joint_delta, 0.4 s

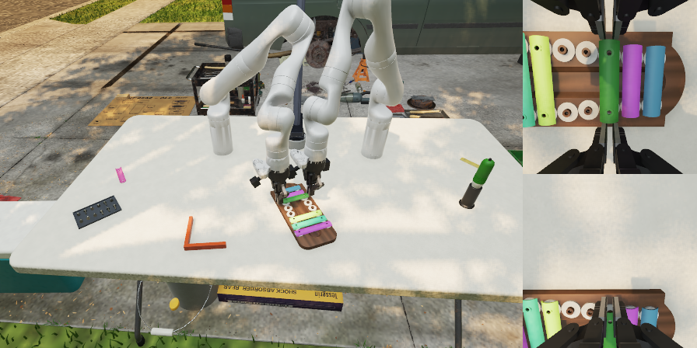R joints 71 51 58 107 -56 56 -53, 418 -59 52, -1 3 -100, -91 -40 0, 7. L joints 43 36 2 113 -4 30 -152, 367 52 51, 1 -2 -100, -91 -41 0, 7. Camera 1209 -29 790, -78 -9 -62, -9 100 -3

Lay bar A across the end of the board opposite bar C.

R497504492503491495506501 L501505498499498490501502
